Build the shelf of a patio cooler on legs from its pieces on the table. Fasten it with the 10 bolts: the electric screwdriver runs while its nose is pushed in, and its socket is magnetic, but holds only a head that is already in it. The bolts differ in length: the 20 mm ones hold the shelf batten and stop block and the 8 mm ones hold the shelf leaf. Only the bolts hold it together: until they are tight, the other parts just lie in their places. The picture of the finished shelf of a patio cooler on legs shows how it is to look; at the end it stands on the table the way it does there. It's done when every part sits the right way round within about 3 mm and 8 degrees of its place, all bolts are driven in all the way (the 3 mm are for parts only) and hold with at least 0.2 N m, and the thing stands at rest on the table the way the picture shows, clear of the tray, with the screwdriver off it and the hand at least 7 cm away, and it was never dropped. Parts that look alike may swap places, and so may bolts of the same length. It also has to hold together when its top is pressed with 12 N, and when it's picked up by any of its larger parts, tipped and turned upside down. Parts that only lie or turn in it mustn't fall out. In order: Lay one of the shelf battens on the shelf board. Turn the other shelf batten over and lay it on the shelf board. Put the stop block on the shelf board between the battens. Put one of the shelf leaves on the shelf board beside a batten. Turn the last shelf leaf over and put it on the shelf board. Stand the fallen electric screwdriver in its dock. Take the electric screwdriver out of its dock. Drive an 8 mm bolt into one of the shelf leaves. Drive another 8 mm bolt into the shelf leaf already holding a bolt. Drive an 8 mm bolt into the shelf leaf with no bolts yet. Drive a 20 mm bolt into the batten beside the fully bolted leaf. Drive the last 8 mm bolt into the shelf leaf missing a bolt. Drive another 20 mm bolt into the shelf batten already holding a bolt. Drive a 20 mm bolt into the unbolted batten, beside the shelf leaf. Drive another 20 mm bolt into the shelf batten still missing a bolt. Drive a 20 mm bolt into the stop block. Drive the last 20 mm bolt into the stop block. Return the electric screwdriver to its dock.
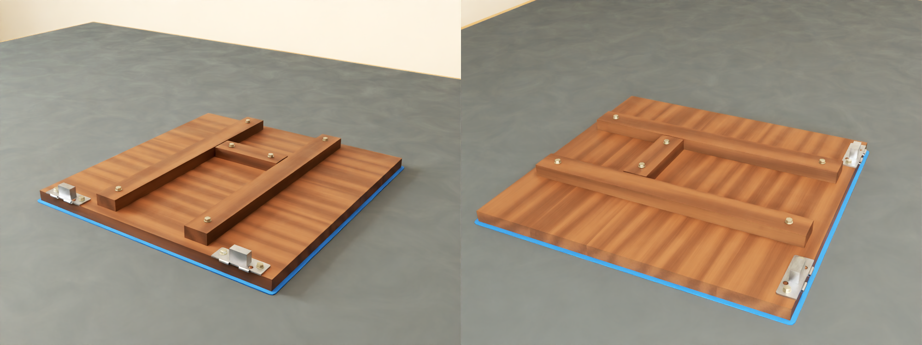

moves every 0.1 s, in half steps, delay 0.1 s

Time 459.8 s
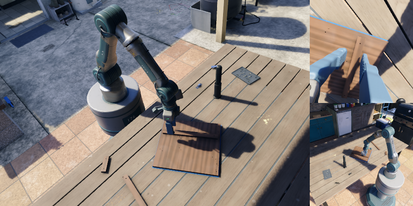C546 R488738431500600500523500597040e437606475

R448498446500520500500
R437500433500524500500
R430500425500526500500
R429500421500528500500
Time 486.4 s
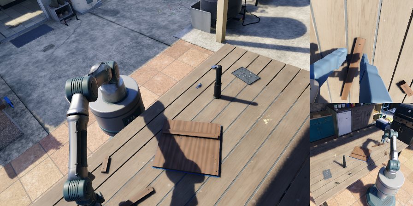C546 R407744329500600501449500586040e404646419

hold
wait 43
R507498508
R523500518
R537500528
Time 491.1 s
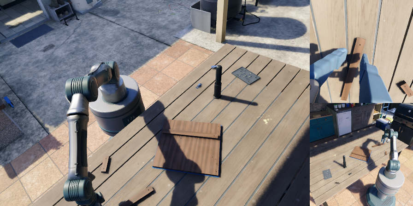C546 R408744329500600501449500586040e404645419

R547500533
R550502536
R551502538499498498500
R548502536
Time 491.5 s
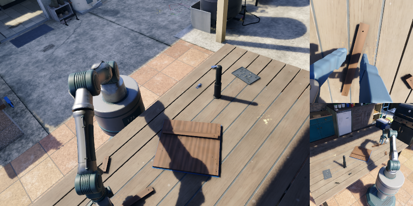C546 R417745335500600500449500586040e409640422

R542504530
R534508524
R520514514
R509516508
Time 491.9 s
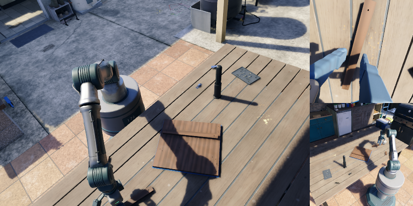C546 R425747341501600500449500586040e413637425

R501520504
R501514504
R499506504
hold
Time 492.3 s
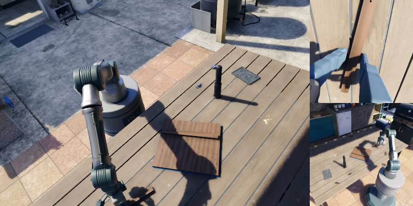C546 R427751342501600500449500586040e414638424

hold
hold
R501498502
hold
hold
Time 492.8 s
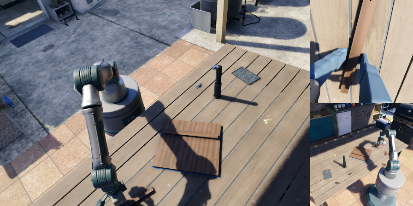C546 R427751342501600500449500586040e414638424

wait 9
R500498500
R503498497
R505500496
R504500499
R502500499
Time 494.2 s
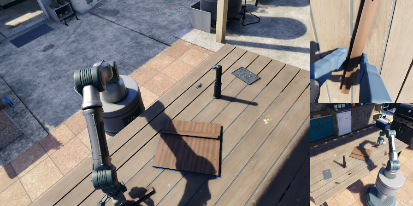C546 R427752341501600500449500586040e414639423

R500502500
hold
R499504503
R499496503
hold
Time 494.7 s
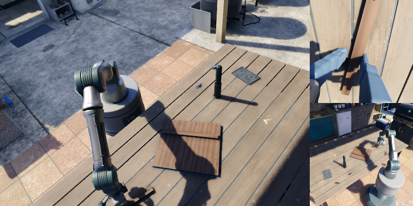C546 R427752341501600500449500586040e414640423

hold
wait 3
R501498502500500500460
hold
hold
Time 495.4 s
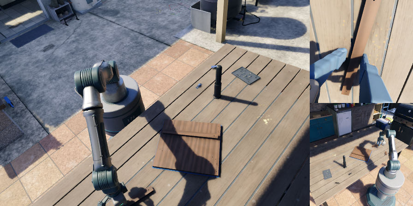C546 R427752341501600500449500586040e414640423

hold
hold
hold
hold
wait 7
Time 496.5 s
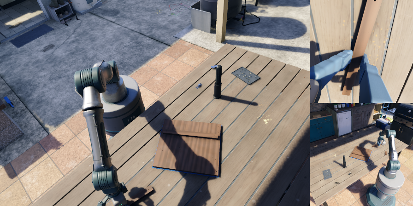C546 R427752341501600500449500586025e414640423

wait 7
R501484502
R501464504
R508446510
R515440520500502500500
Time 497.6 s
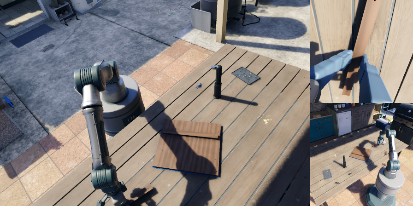C546 R428748341501600500449500586025e414639424

R533456542501510502500
R551476563500518500500
R564494577500522500500
R566498583500524500500
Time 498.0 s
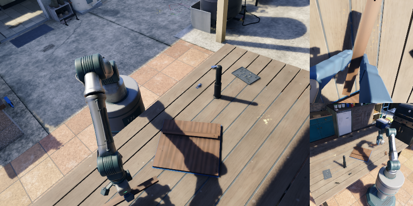C546 R436741351500600500457500590025e417630431

R567500585502526499500
R567498585502526499500
R567498585501526497500
R568498582499524498500
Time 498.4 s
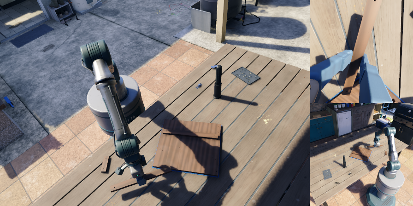C546 R450742368500600500474500597025e423622440

R566496581502524499500
R564494582502526499500
R564494582501526497500
R566496583501524497500
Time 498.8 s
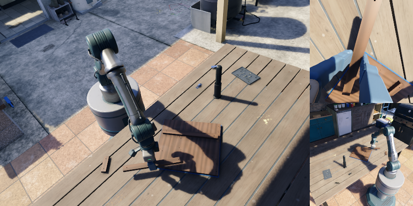C546 R463741385500600500493500600025e429617450

R568496581502524499500
R566500581502526499500
R559498575500524500500
R554498566499520498500
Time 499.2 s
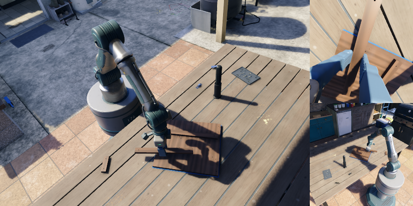C546 R477741401500600500512500599025e435613458

R543498553501516497500
R532498540501512497500
R518496523502508499500
hold
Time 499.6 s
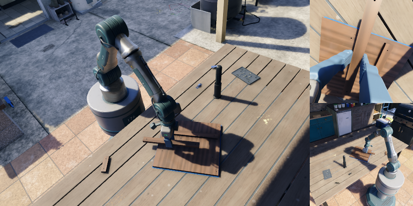C546 R485741411500600500522500597025e439612464

hold
hold
hold
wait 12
R504498499
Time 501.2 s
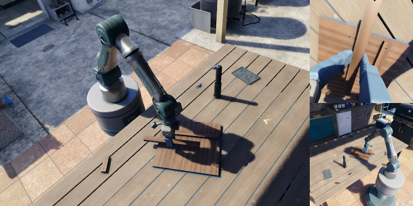C546 R486741412500600500523500597025e439612464

R517498488
R530500477
R542500467
R547500463
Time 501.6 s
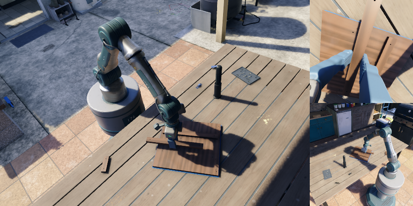C546 R490742408500600501523499597025e441614462

R547498463497500499500
R543500466
R537502471
R528506478
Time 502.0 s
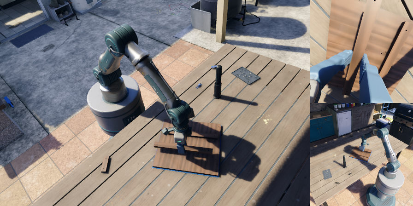C546 R500742401500600500523500597025e447620458

R516512486
R506518494
R500520500
R498516501
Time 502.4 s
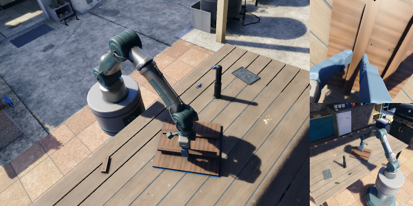C546 R503746398500600500523500597025e450624455

hold
hold
hold
R501498502
hold
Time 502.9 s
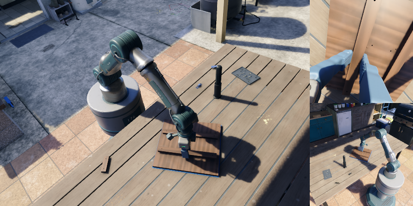C546 R503747398500600500523500597025e451625454

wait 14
R499500503
R497502503
R497502503
R498500501
